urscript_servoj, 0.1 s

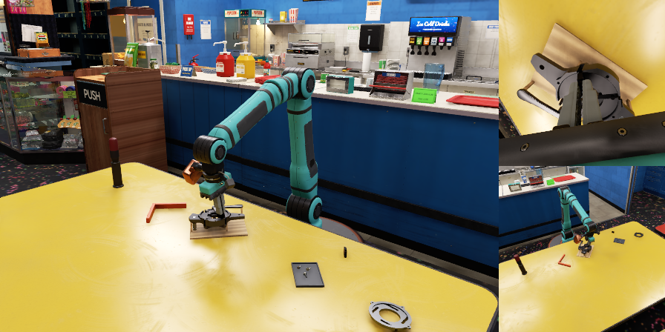R joints 11 6 105 0 80 91, 640 -117 850, -18 5 -98, 96 -21 -19, 5. Base. Camera 1694 492 1424, -85 -41 -33, -43 90 0
servoj([0.1991, 0.0983, 1.8410, 0.0015, 1.3940, 1.5801])
rq_move(244)
set_base([0.000, 0.000, 0.0000])

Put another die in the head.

servoj([0.1997, 0.0908, 1.8516, 0.0034, 1.3605, 1.5786])
rq_move(255)
set_base([0.000, 0.000, 0.0001])
